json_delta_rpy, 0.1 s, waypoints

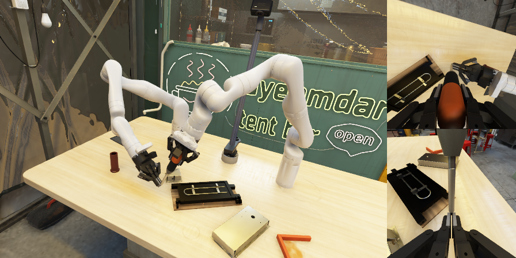R 497 -194 849, 14 78 -61, 98 -18 0, 2. L 516 -94 1015, -8 -41 -91, 11 -91 40, 35. Camera 1173 251 1484, -83 -36 -42, -43 90 8

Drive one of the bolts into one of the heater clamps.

{"right": {"position": {"x": -0.5, "y": -0.8, "z": -0.4}, "rotation": {"roll": 0.4, "pitch": 0.4, "yaw": -0.1}, "grip": 0.00}, "left": {"position": {"x": -0.1, "y": 0.3, "z": 1.1}, "rotation": {"roll": 2.9, "pitch": 7.5, "yaw": 18.3}, "grip": 0.30}}
